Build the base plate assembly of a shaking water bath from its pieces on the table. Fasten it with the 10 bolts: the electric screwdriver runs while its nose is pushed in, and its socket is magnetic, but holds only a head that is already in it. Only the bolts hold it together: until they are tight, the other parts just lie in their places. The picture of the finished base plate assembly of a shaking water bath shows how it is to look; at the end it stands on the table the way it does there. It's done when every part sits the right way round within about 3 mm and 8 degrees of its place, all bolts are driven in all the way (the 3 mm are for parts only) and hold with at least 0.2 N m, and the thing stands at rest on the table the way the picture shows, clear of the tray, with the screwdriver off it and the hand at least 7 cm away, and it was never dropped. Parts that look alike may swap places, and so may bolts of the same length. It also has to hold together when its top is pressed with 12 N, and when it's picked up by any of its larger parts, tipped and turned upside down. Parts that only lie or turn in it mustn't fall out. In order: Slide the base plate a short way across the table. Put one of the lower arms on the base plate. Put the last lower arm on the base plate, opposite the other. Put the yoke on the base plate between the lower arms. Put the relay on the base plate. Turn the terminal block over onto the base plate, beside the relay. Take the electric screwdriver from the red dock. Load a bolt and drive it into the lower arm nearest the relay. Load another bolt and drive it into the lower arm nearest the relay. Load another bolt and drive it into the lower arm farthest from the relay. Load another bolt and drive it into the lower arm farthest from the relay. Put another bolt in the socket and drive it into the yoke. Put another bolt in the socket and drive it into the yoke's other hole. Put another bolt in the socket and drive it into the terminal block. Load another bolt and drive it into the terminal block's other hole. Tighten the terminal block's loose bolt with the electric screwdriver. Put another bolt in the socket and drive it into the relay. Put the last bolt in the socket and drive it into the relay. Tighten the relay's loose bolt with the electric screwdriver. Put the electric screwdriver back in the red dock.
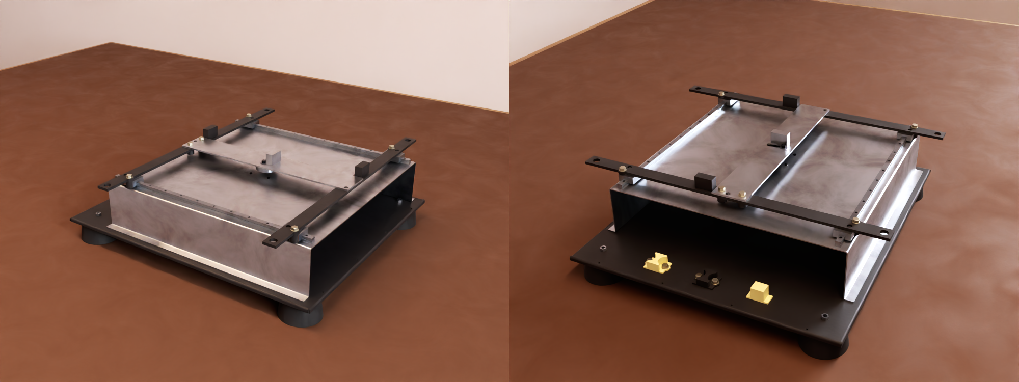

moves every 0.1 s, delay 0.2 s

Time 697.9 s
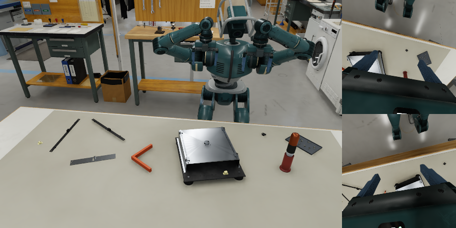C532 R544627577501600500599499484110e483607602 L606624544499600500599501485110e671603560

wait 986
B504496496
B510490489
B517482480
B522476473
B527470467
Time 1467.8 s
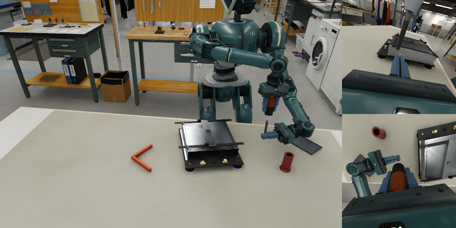C532 R608647484499600500401499488034e544591525 L606682483401509488488499599002e659658562

hold
hold
hold
hold
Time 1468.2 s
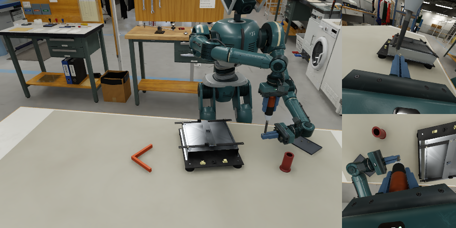C532 R608647484499600500401499488034e544591525 L606682483401509488488499599002e659658562

hold
hold
hold
hold
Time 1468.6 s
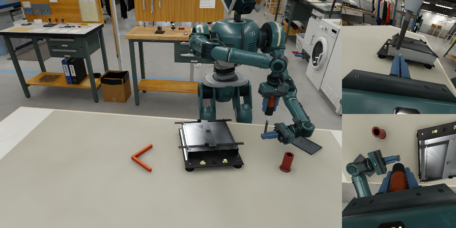C532 R608647484499600500401499488034e544591525 L606682483401509488488499599002e659658562

hold
hold
hold
hold
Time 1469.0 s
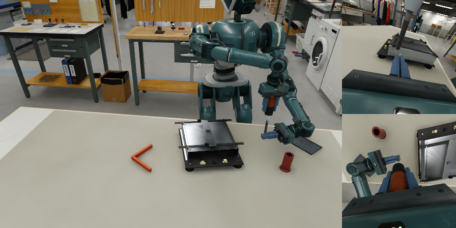C532 R608647484499600500401499488034e544591525 L606682483401509488488499599002e659658562

hold
hold
hold
hold
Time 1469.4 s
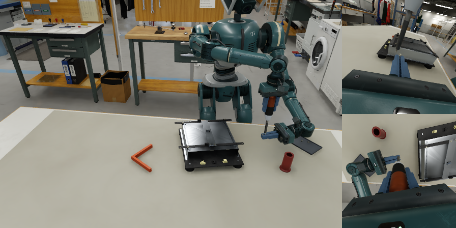C532 R608647484499600500401499488034e544591525 L606682483401509488488499599002e659658562

hold
hold
hold
hold
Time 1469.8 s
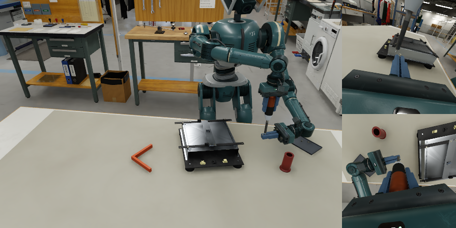C532 R608647484499600500401499488034e544591525 L606682483401509488488499599002e659658562

hold
hold
hold
hold
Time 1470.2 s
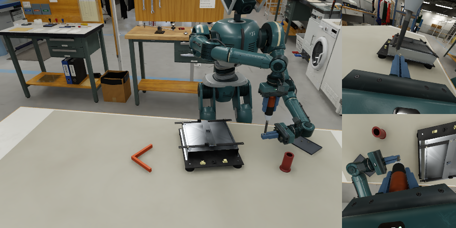C532 R608647484499600500401499488034e544591525 L606682483401509488488499599002e659658562

hold
hold
hold
hold
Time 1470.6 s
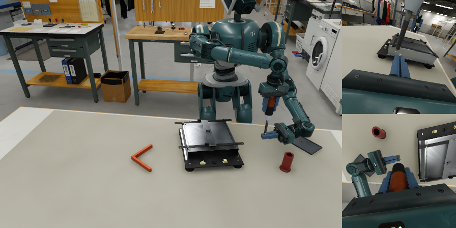C532 R608647484499600500401499488034e544591525 L606682483401509488488499599002e659658562

hold
hold
hold
hold
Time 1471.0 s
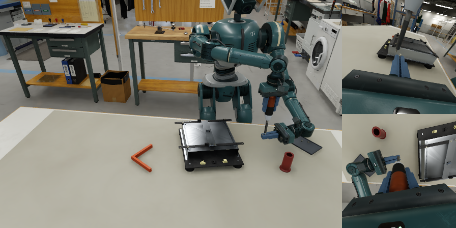C532 R608647484499600500401499488034e544591525 L606682483401509488488499599002e659658562

hold
hold
hold
hold
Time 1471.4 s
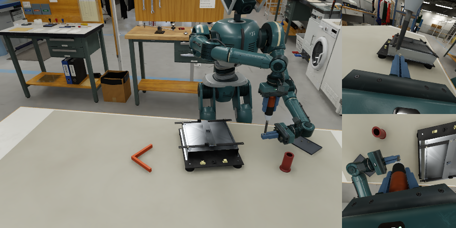C532 R608647484499600500401499488034e544591525 L606682483401509488488499599002e659658562

hold
hold
hold
hold
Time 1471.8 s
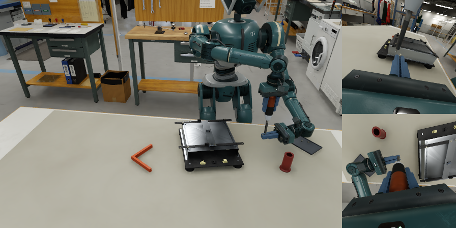C532 R608647484499600500401499488034e544591525 L606682483401509488488499599002e659658562

hold
hold
hold
hold
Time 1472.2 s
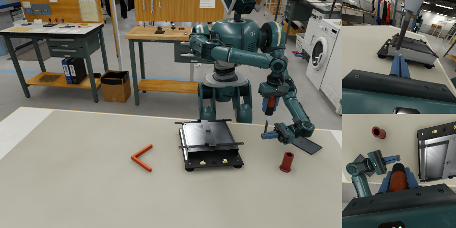C532 R608647484499600500401499488034e544591525 L606682483401509488488499599002e659658562

hold
hold
hold
hold
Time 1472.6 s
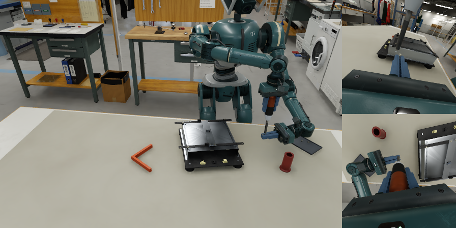C532 R608647484499600500401499488034e544591525 L606682483401509488488499599002e659658562

hold
hold
hold
hold
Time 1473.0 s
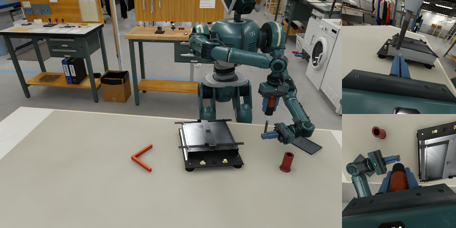C532 R608647484499600500401499488034e544591525 L606682483401509488488499599002e659658562

hold
hold
hold
hold
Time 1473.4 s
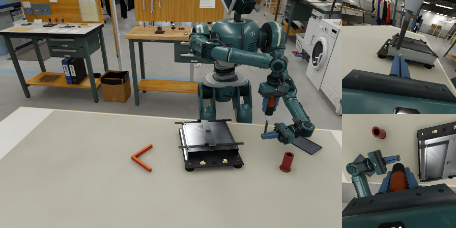C532 R608647484499600500401499488034e544591525 L606682483401509488488499599002e659658562

hold
hold
hold
hold
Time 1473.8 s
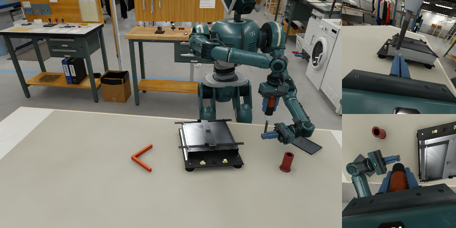C532 R608647484499600500401499488034e544591525 L606682483401509488488499599002e659658562

hold
hold
hold
hold
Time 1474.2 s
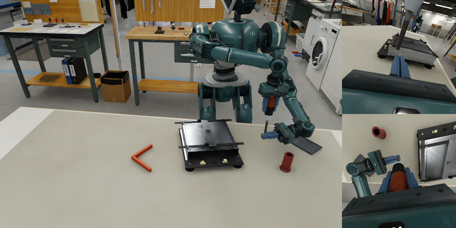C532 R608647484499600500401499488034e544591525 L606682483401509488488499599002e659658562

hold
hold
hold
hold
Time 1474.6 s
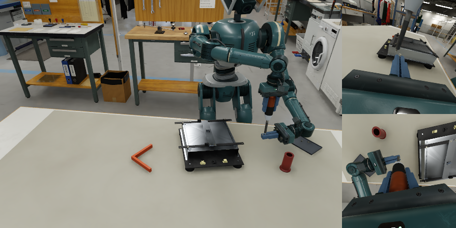C532 R608647484499600500401499488034e544591525 L606682483401509488488499599002e659658562

hold
hold
hold
hold
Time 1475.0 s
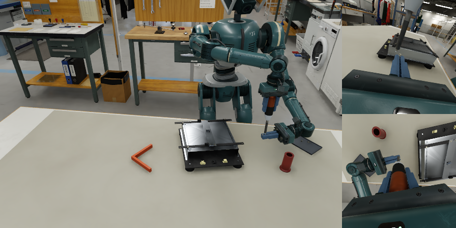C532 R608647484499600500401499488034e544591525 L606682483401509488488499599002e659658562

hold
hold
hold
hold
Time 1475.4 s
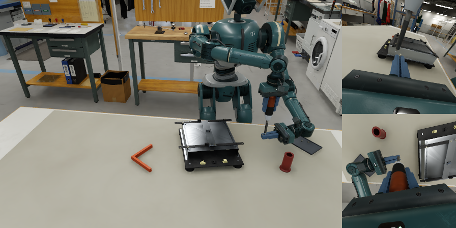C532 R608647484499600500401499488034e544591525 L606682483401509488488499599002e659658562

hold
hold
hold
hold
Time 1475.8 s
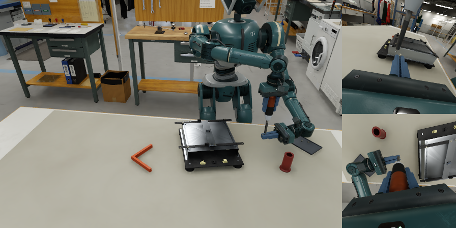C532 R608647484499600500401499488034e544591525 L606682483401509488488499599002e659658562

hold
hold
hold
hold
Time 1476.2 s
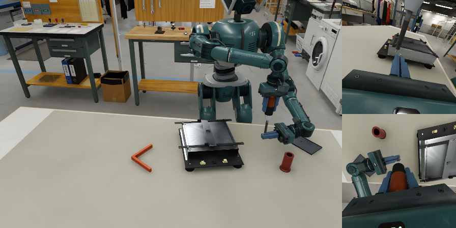C532 R608647484499600500401499488034e544591525 L606682483401509488488499599002e659658562

hold
hold
hold
hold
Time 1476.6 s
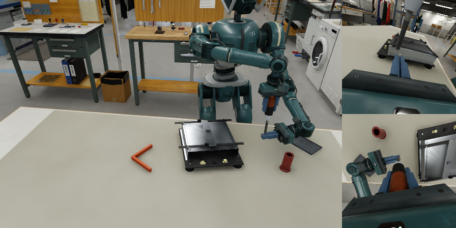C532 R608647484499600500401499488034e544591525 L606682483401509488488499599002e659658562

hold
hold
hold
hold
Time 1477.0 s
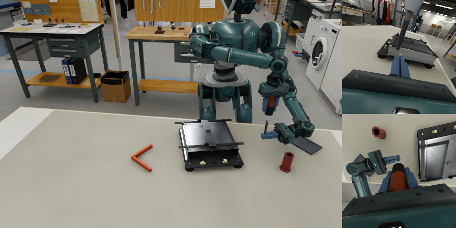C532 R608647484499600500401499488034e544591525 L606682483401509488488499599002e659658562

hold
hold
hold
hold
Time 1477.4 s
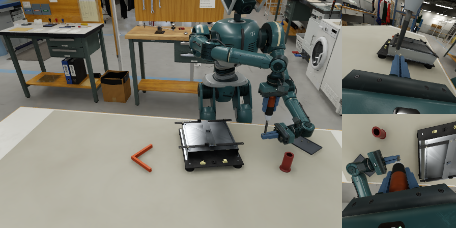C532 R608647484499600500401499488034e544591525 L606682483401509488488499599002e659658562

hold
hold
hold
hold
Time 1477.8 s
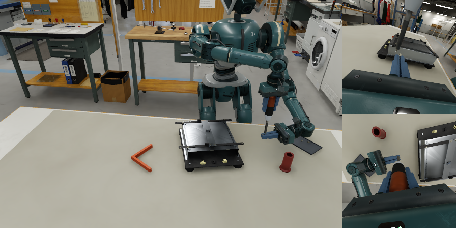C532 R608647484499600500401499488034e544591525 L606682483401509488488499599002e659658562

hold
hold
hold
hold
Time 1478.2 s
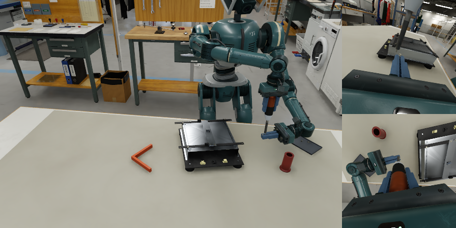C532 R608647484499600500401499488034e544591525 L606682483401509488488499599002e659658562

hold
hold
hold
hold
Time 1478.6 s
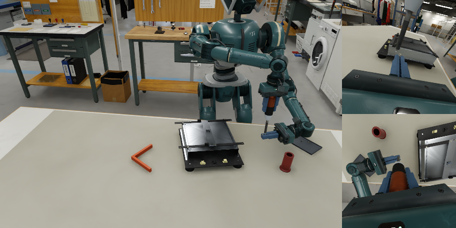C532 R608647484499600500401499488034e544591525 L606682483401509488488499599002e659658562

hold
hold
hold
hold
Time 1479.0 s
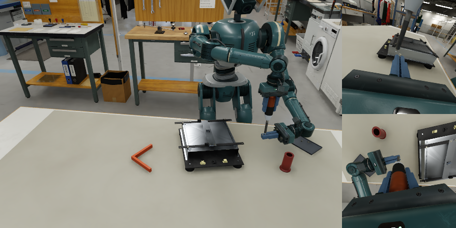C532 R608647484499600500401499488034e544591525 L606682483401509488488499599002e659658562

hold
hold
hold
hold
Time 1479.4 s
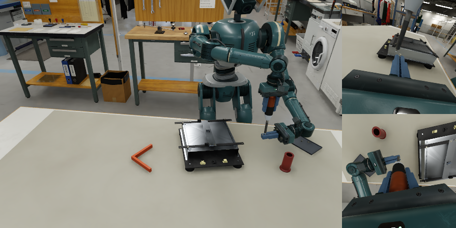C532 R608647484499600500401499488034e544591525 L606682483401509488488499599002e659658562

hold
hold
hold
hold
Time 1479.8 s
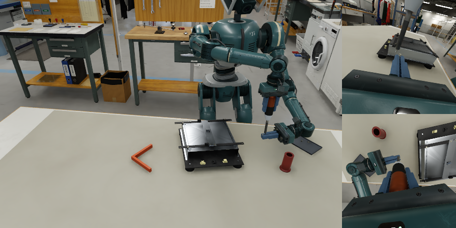C532 R608647484499600500401499488034e544591525 L606682483401509488488499599002e659658562

hold
hold
hold
hold
